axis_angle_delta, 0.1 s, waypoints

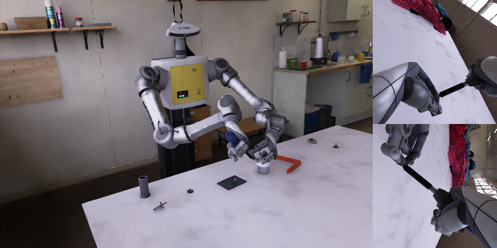R 747 -166 960, 15 -66 -74, 93 34 -12, 0, tips 23 64 115, 22 42 71, 6 41 72, -10 35 69. L 716 -32 919, -20 -90 -38, -94 6 34, 0, tips 18 -43 122, 20 -56 122, 7 -49 68, -11 -47 60. Base. Camera 1575 -759 1427, -85 43 -29, 47 88 -7

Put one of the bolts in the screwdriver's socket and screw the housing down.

right position: 0.3 0.2 -0.1; rotation: 0.22 -0.71 0.67 4.3; thumb: 0.1 0.6 -0.5; index: 0.0 0.7 -1.2; middle: 0.0 1.0 -0.8; ring: -0.2 1.2 -0.9
left position: -0.1 -0.2 0.1; rotation: 0.20 -0.85 -0.49 0.2; thumb: 0.0 -0.6 -0.3; index: 0.2 0.7 -0.4; middle: 0.0 0.1 0.1; ring: 0.0 0.1 0.0
base: 0.0 0.0 0.0
